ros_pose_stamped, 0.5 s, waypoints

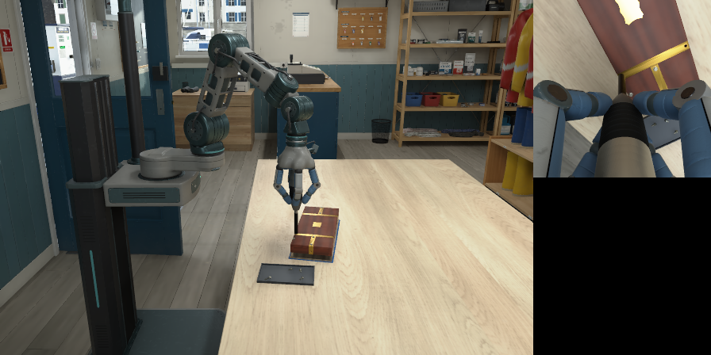R 501 -241 918, -2 -5 -100, 12 -99 5, 23, tips 0 -26 155, 28 0 156, 0 16 156, -15 0 156. Base. Camera 430 -1495 1374, -1 95 -30, 100 1 -1
pose: {position: {x: 0.5013, y: -0.2405, z: 0.9184}, orientation: {x: 0.998, y: 0.058, z: -0.011, w: 0.025}}
gripper: {position: 0.0233}
thumb: {thumb_x: 0.0000, thumb_y: -0.0262, thumb_z: 0.1551}
index: {index_x: 0.0277, index_y: 0.0000, index_z: 0.1557}
middle: {middle_x: 0.0000, middle_y: 0.0161, middle_z: 0.1560}
ring: {ring_x: -0.0149, ring_y: 0.0000, ring_z: 0.1560}
base: {forward: 0.0000, left: 0.0000, turn_left: 0.000}

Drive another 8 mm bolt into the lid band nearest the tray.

pose: {position: {x: 0.5013, y: -0.2405, z: 0.9153}, orientation: {x: 0.998, y: 0.058, z: -0.012, w: 0.025}}
gripper: {position: 0.0084}
thumb: {thumb_x: -0.0010, thumb_y: -0.0002, thumb_z: 0.1410}
index: {index_x: -0.0113, index_y: -0.0100, index_z: 0.1297}
middle: {middle_x: -0.0050, middle_y: -0.0149, middle_z: 0.1340}
ring: {ring_x: 0.0216, ring_y: -0.0100, ring_z: 0.1280}
